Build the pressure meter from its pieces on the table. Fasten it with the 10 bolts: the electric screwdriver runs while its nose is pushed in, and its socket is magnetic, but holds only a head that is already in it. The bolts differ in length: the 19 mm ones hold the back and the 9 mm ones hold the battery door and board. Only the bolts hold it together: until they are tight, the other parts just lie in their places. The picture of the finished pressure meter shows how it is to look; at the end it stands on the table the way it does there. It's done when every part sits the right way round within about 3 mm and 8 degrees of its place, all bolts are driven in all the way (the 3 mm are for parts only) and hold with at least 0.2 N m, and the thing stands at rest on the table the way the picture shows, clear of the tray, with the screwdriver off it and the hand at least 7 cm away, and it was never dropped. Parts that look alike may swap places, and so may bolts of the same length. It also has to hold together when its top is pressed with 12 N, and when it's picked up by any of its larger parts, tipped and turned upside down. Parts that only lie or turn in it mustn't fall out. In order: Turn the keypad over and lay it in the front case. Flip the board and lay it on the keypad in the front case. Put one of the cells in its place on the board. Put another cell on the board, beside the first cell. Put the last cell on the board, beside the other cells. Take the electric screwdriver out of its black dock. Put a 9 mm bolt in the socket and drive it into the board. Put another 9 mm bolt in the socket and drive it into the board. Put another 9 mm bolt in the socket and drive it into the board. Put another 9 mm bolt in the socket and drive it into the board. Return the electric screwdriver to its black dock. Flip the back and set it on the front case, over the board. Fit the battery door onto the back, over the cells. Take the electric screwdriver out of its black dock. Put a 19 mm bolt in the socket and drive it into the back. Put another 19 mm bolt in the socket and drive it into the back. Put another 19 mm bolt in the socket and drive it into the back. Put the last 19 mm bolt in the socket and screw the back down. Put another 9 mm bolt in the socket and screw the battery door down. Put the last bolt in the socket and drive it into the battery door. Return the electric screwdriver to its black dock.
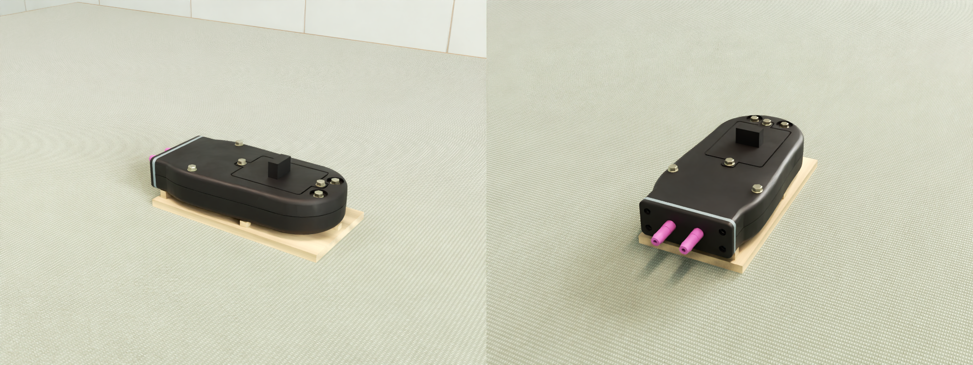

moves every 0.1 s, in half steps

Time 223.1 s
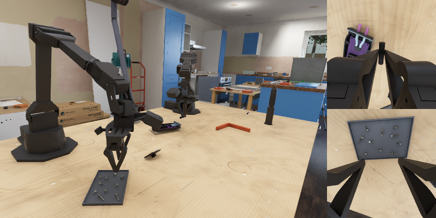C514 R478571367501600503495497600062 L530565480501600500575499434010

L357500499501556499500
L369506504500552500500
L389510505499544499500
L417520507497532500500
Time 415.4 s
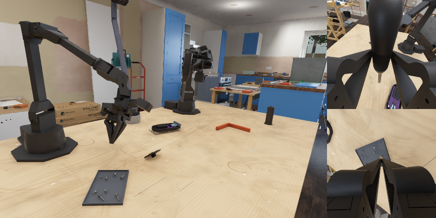C514 R466566391492590457518544588002 L531505458442531425419489558032

R475464538481412533500
R485464537481412533500
R509464537480416531500
R539464540480418531500
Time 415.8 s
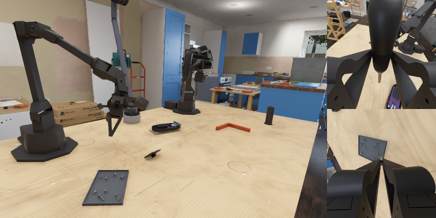C514 R465562397497584446467550580002 L531505458442531425419489558032

R571460544479422527500
R600460552479426524500
R618462563477428523500
R622464573477430523500
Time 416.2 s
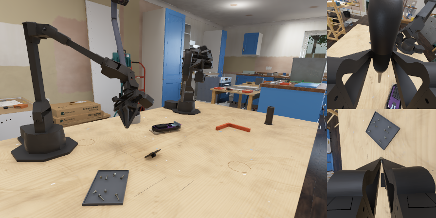C514 R478557405508578438431549553002 L531505458442531425419489558032

R621466582475432523500
R618468590475434523500
R614470597473434521500
R609472604472436520500
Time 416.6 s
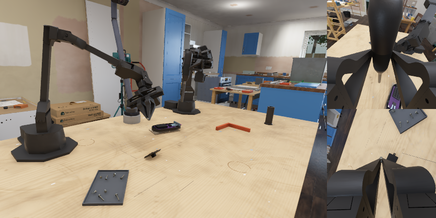C514 R495554418521572434411542518002 L531505458442531425419489558032

R601474611469436520500
R597476617469438520500
R588480625468440518500
R582482631468440518500
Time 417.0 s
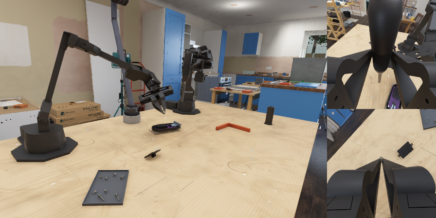C514 R509552436535564432407530481002 L531505458442531425419489558032

R572482637465442518500
R563484640464444516500
R553484638465448515500
R547486630465450512500
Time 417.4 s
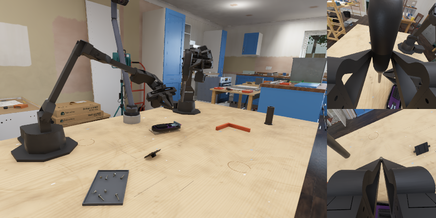C514 R518552456548556433415512449002 L531505458442531425419489558032

R541488609471458510500
R538490579477468504500
R540490539486478502500
R542488505
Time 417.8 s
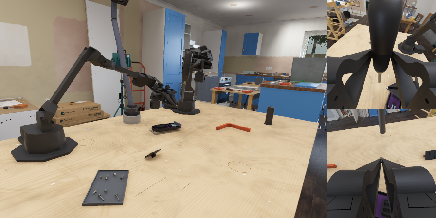C514 R523553467557551435425500434002 L531505458442531425419489558032

R543486485
R541486474
R532484476
R525484483500498494500
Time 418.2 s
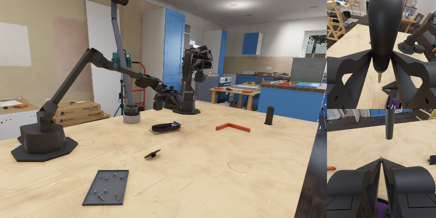C514 R528554464557551436426499433002 L531505458442531425419489558032

hold
R512482495
R506476497
R501472499503500495500
R501470499
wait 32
L500468508494500503500
L503478506497500503500
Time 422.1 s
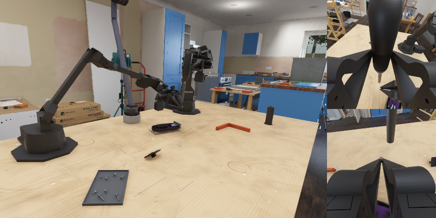C514 R529553463558550436426500433002 L531505458442531425419489558032

L508488506500500506500
L512494505501500507500
L517500507502500509500
L518504508504500510500
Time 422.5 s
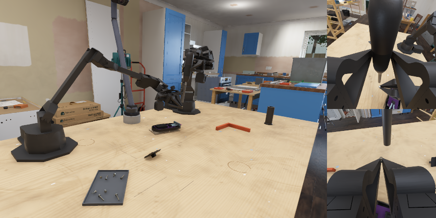C514 R529553463558550436426500433002 L532507458441531426420486558032

L518504508504500510500
L517502507504500510500
L514502506
L508498506501500507500
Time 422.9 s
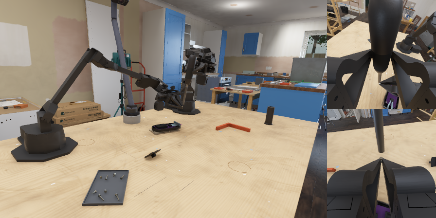C514 R529553463558550436426500433002 L535509459440531427420481558032

L505496506
hold
L501490504
hold
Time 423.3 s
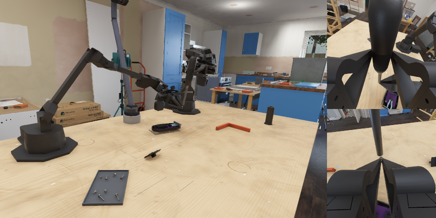C514 R529553463558550436426500433002 L535510459439531427421480558032

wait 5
L501484501
hold
hold
L498474507493498501500
L495460515490498501500
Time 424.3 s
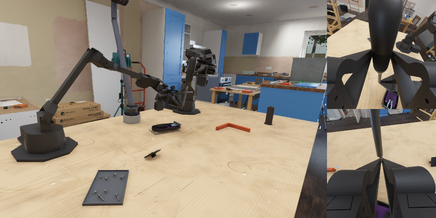C514 R529553463558550436426500433002 L535511459439532427421480558032

L495458515489498502500
L492462512
R503468500502500493500 L492466509490500501500
R506464500 L494474508494500500500
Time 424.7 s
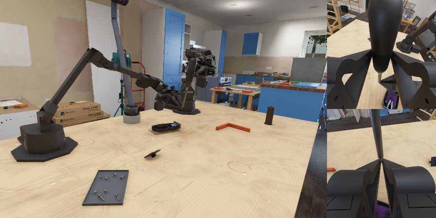C514 R529554463558551436426500433002 L535512459440531427420480557032

R507460499502498490500 L493482507
R507458499 L491490505497502500500
R507452496 L490490504497504500500
R506444492502494487500 L490484504496508501500
R508438491504486486500 L488482505494516500500
R508436491505476485500 L490480504493526501500
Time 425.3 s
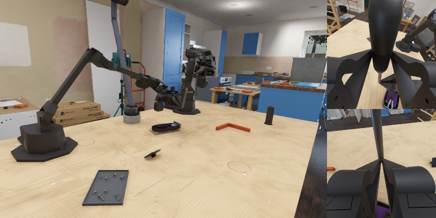C514 R529554463560550437428499431002 L535513460438531428422481560032

R506432489507466483500 L490476504491534502500
R506432489507458483500 L488478505490542504500
R506434489507454483500 L488480505490546504500
R506434489507452483500 L488480505487550504500
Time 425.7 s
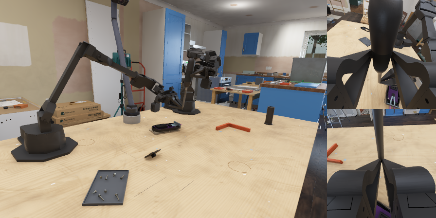C514 R530554463572550451443502418002 L534512460425529441435484574032

R505438490507452483500 L490478507487550504500
R506438492505450482500 L488480508489552502500
R505438493504452483500 L488480508490550504500
R503438495505454485500 L488480508490546504500
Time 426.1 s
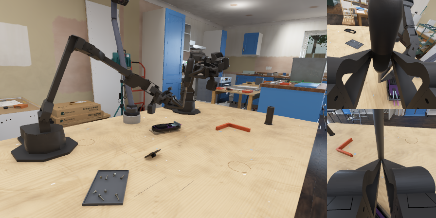C514 R530553463583548472466504406002 L533512461412527462457487589032

R502440496504462486500 L485482511490538501500
R502440496505472488500 L480480510489528497500
R502442493 L475470517488518492500
R502446490 L470456524486510491500
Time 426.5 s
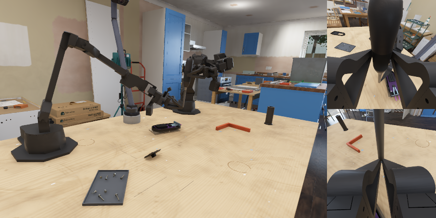C514 R531553463587547487482505402002 L531512462407527475472491596032

R504448486503498489500 L472450528488506492500
R502448482503502489500 L476446527
R504448480
hold
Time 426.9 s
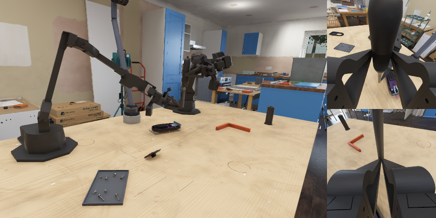C514 R530553463588547488484505401002 L530512463407530477474494596032

hold
R504452480503504492500 L485448522
hold
hold
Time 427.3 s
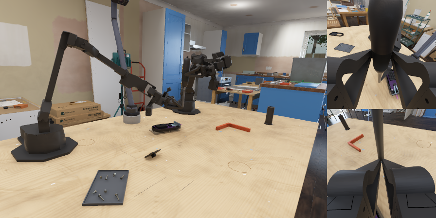C514 R530553462587547488484505401001 L530512463407530477474494596032

hold
hold
hold
hold
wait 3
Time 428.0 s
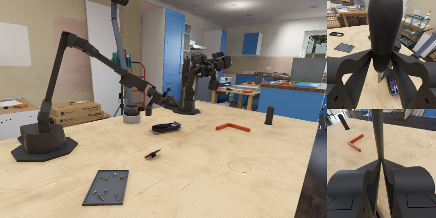C514 R530553462587547488484505401001 L530512463407530477474495596032

hold
hold
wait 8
R504452483 L488448519
R503460492503502492500 L491454514
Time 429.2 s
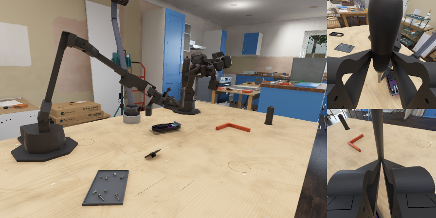C514 R530553462587547488484505401001 L529512463407530477474495596032

R504468499503500495515 L495458510491500502500
R504470502 L497460508
hold
hold
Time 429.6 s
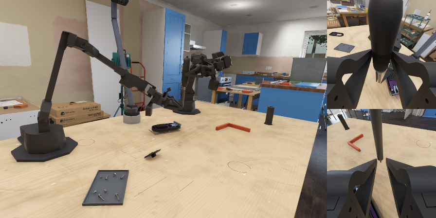C514 R530553462587547488484505401016 L529512463407530477474494596032

hold
hold
hold
hold
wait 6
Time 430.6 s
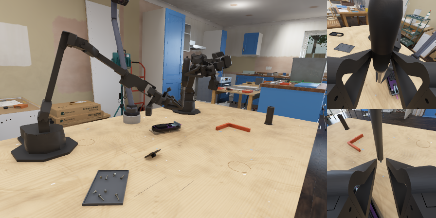C514 R530553462587547488484505401016 L529512463407530477474494596032

hold
hold
hold
hold
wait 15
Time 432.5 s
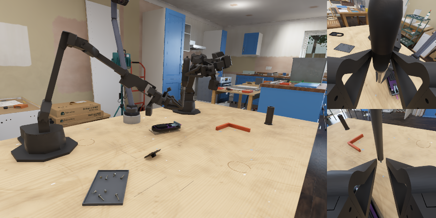C514 R530553462587547488484505401016 L529512463407530477474494596032

hold
hold
hold
hold
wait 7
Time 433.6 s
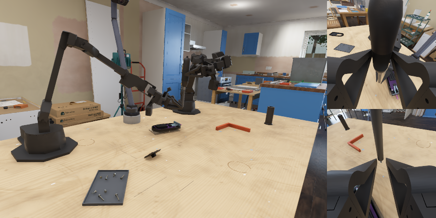C514 R530553462587547488484505401016 L529512463407530477474495596032

hold
hold
hold
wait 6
R499470501 L497458508
